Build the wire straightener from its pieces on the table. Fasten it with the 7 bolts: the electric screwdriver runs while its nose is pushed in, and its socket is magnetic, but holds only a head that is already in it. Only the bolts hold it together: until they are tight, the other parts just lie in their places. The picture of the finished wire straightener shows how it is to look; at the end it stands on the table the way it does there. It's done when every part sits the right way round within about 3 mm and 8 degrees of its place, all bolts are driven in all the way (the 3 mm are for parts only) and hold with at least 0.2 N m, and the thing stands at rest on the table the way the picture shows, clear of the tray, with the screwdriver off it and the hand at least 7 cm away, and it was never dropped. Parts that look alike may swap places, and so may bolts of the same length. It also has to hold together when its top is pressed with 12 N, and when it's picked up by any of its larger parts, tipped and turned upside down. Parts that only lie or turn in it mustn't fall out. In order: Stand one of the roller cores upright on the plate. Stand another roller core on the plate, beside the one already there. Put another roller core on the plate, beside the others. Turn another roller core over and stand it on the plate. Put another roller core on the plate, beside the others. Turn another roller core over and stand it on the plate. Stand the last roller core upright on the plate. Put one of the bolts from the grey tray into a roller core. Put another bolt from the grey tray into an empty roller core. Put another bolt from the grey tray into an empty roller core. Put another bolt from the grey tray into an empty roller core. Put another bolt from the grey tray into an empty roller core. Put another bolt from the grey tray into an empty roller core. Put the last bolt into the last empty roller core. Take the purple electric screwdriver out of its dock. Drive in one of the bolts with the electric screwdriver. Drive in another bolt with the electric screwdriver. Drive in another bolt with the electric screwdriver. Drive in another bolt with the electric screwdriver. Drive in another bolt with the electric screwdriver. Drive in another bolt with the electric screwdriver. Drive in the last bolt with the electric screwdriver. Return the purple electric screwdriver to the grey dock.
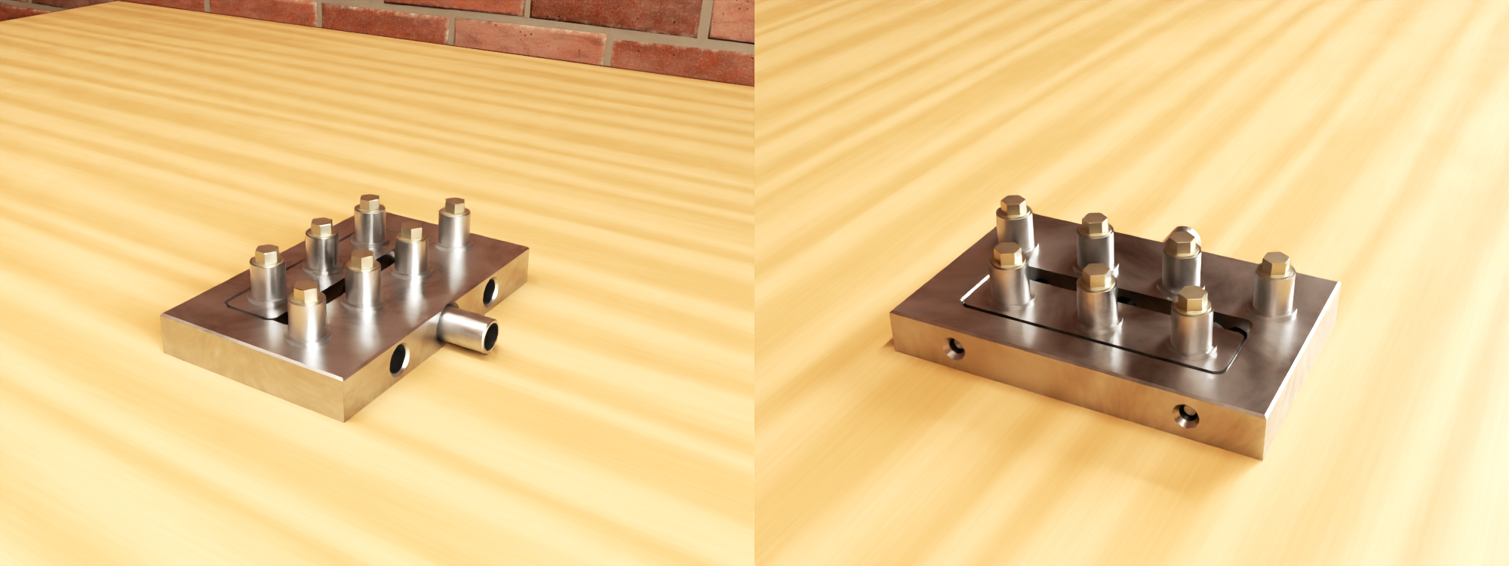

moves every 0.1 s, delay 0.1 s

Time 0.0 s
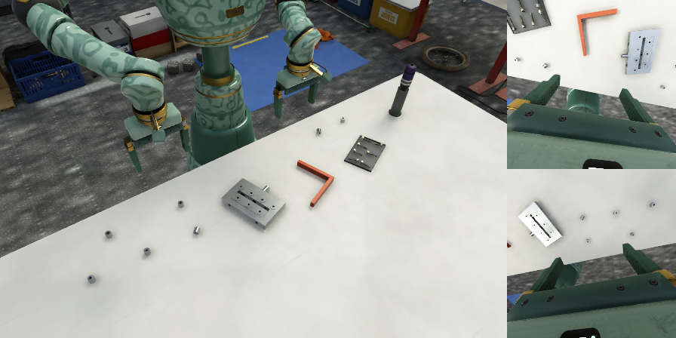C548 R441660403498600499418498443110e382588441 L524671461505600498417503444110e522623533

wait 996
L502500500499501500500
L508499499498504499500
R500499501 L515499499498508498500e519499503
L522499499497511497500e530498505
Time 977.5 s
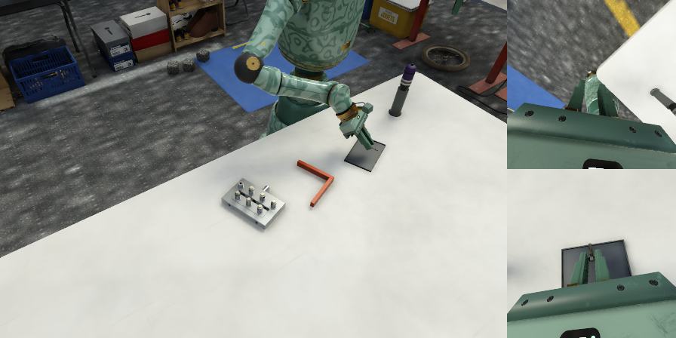C548 R593717474560573466452497412014e490653491 L690667606505600502460503408024e676632674

R460475485504498515500
R455480483505498517500
R454485482505498517500
R453489482505498517500
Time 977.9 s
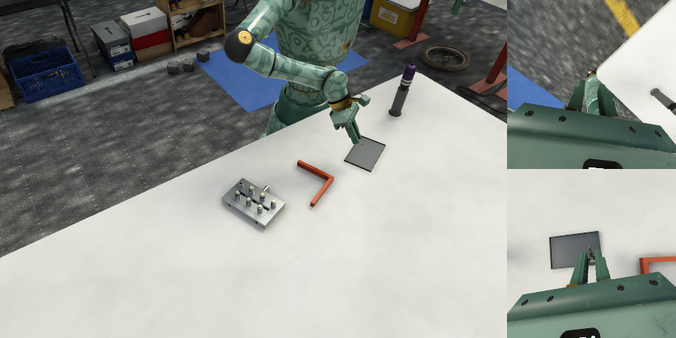C548 R576706468543586472455493411014e484631486 L690667606505600502460503408024e676632674

R453491482506498518500
R453492482506498518500
R452493482506498518500
R451494482506497518500
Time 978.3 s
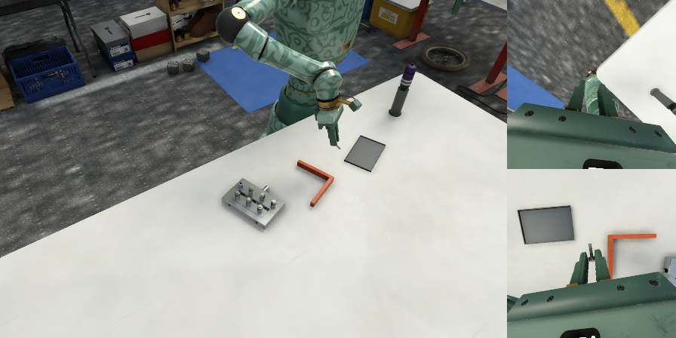C548 R556702460521596480460490409014e480618487 L690667606505600502460503408024e676632674

R452496482507497517500
R452498482507498517500
R452499482506498518500
R452500482506498518500
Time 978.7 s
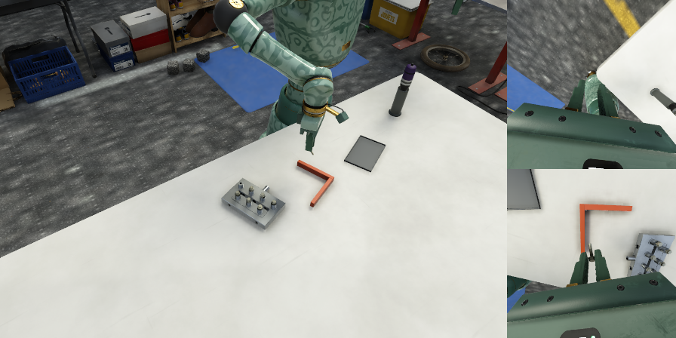C548 R535700453496600491467490406014e479613488 L690667606505600502460503408024e676632674

R451501482507498517500
R451503482507497517500
R451504482507497518500
R452506482507498518500
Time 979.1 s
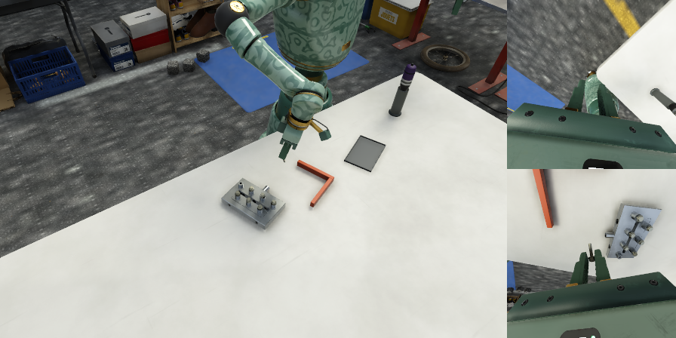C548 R513701445472596500472492404014e480616487 L690667606505600502460503408024e676632674

R452508482507498517500
R454511483507498516500
R460516485506498514500
R471519490505498511500
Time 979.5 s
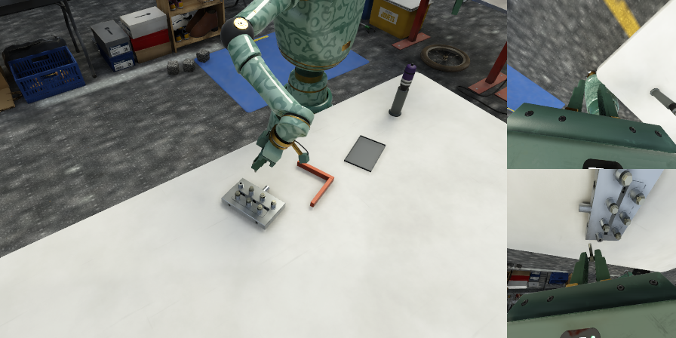C548 R493704437450586510476498403014e484627485 L690667606505600502460503408024e676632674

R485516495502499507500
R495511499500499503500
R499506500
R499504501
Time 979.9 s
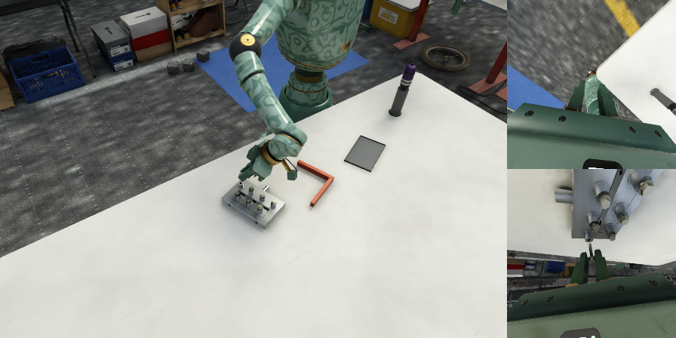C548 R485711434441579513478500402014e488636484 L690667606505600502460503408024e676632674

R500503500
R500502500
hold
hold
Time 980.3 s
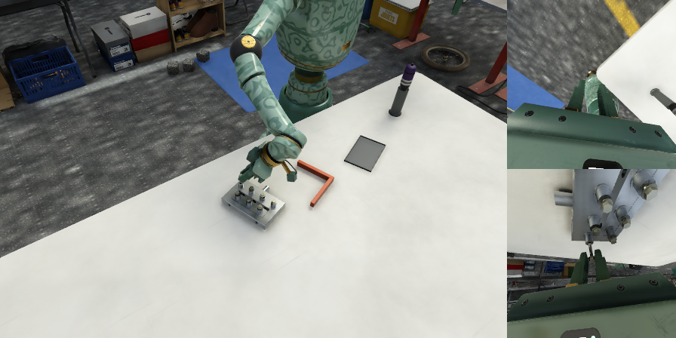C548 R485712434441579513478500402014e489637485 L690667606505600502460503408024e676632674

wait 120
R499500501
R498500501
hold
hold
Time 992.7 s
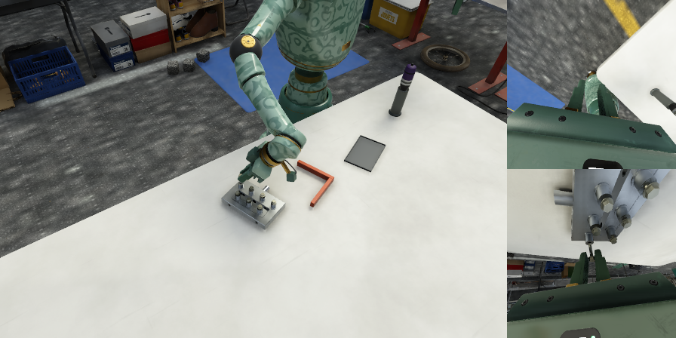C548 R485712435441579513478500402014e489637485 L690667606505600502460503408024e676632674

hold
R500501501
R500502501
R500503500
R500504500
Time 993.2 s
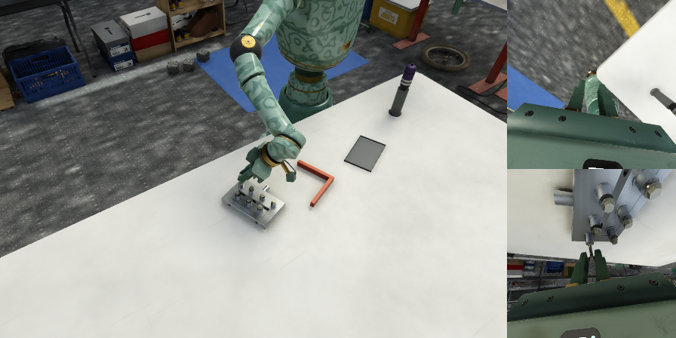C548 R484713435441579513478500402014e489637485 L690667606505600502460503408024e676632674

R500505500
R500505500
R500505500
R500505500
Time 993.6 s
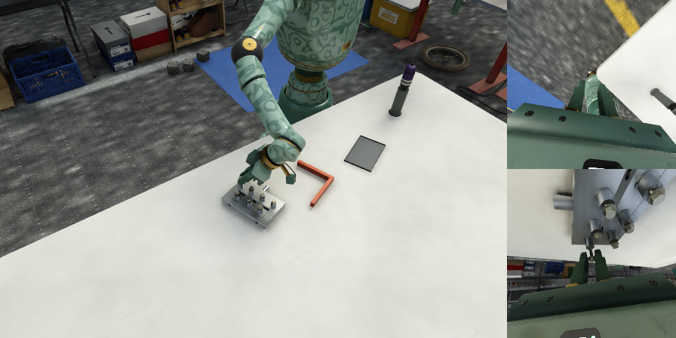C548 R485715435441579513478500402014e490639485 L690667606505600502460503408024e676632674

R500505500
R500504500
R500504500
R500504500
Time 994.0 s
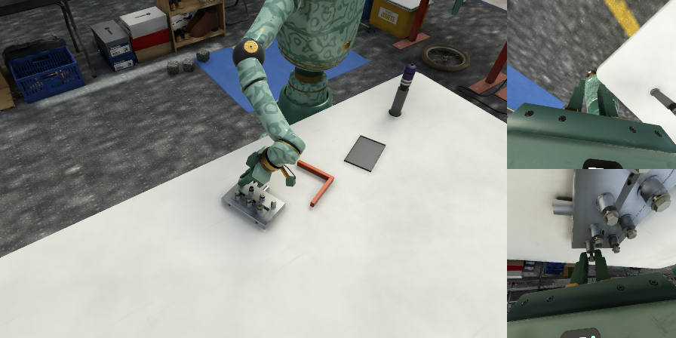C548 R484717435441579513478500402014e491641485 L690667606505600502460503408024e676632674

hold
R499501501
hold
R500500500
